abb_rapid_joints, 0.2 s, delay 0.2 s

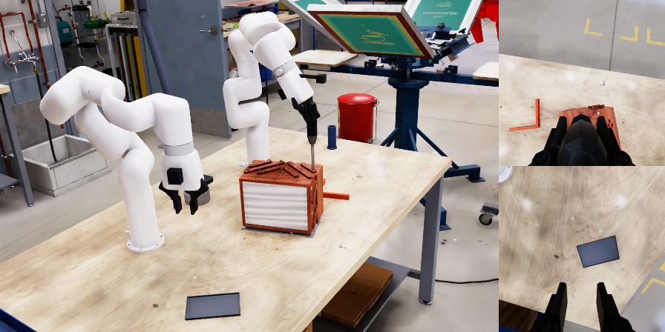R joints 34 -33 -43 128 -22 79 -112, 400 -451 290, 0 0 -100, 92 40 0, 34. L joints 29 -13 11 112 -23 62 -123, 478 67 397, 50 8 -86, 16 -99 1, 34. Camera 1299 -1315 907, -57 73 -39, 80 59 -7
T_ROB_R: MoveAbsJ [34.4,-33.2,-42.6,128.0,-22.3,78.7,-111.9], vmax, fine, tool0;
T_ROB_R: g_MoveTo 34.3;
T_ROB_L: MoveAbsJ [29.5,-13.2,10.7,112.0,-23.0,62.2,-122.9], vmax, fine, tool0;
T_ROB_L: g_MoveTo 34.3;

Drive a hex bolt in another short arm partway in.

T_ROB_L: MoveAbsJ [29.5,-13.2,10.6,111.9,-22.9,62.2,-123.0], vmax, fine, tool0;
T_ROB_L: g_MoveTo 0.0;
